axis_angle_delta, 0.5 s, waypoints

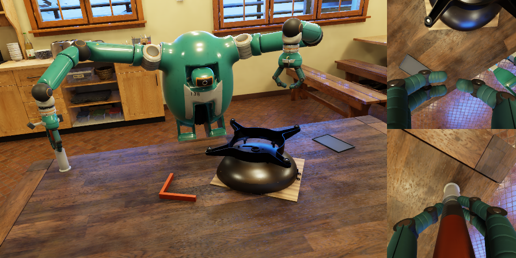R 362 -672 115, 0 -2 -100, -87 -49 1, 21, tips 0 -20 146, 12 17 147, -12 19 147. L 438 300 268, -1 0 -100, -64 -77 0, 13, tips 0 15 129, 12 -15 131, -12 -14 130. Base. Camera 1477 -237 614, -91 11 -41, 16 98 -8

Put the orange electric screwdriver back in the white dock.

right position: 0.0 0.1 0.0; rotation: 0.51 -0.01 0.86 0.1; gripper: 3.0; thumb: 0.0 -0.4 0.0; index: 0.0 0.5 -0.1; middle: 0.0 0.5 0.0
left position: 0.0 0.0 0.0; gripper: 1.3; thumb: 0.0 -0.1 0.0; index: 0.0 0.0 0.0; middle: 0.0 0.1 0.0
base: 0.0 0.0 0.0
